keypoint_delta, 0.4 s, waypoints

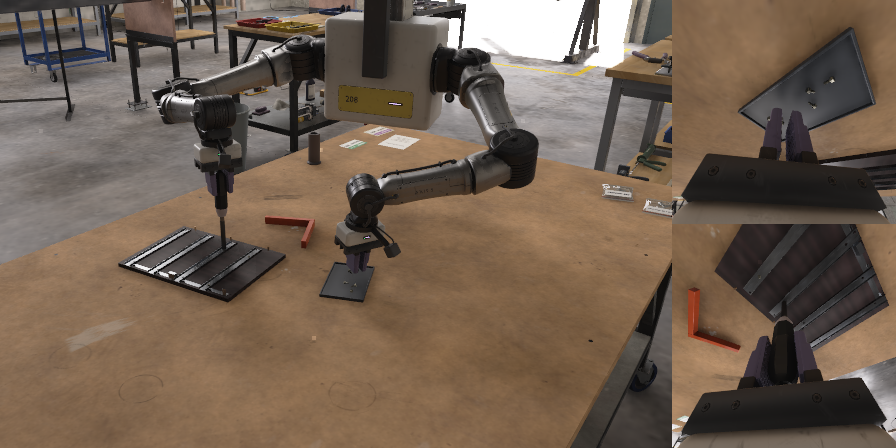R -255 533 1307, 1 100 -3, -87 -1 -49, 27. L 58 666 1197, -6 99 11, -88 0 -47, 10. Base. Camera 705, 1 43 90, 100 -2 0

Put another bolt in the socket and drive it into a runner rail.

R501506500475500487522501513 L499500501497500498505500502 B500500500
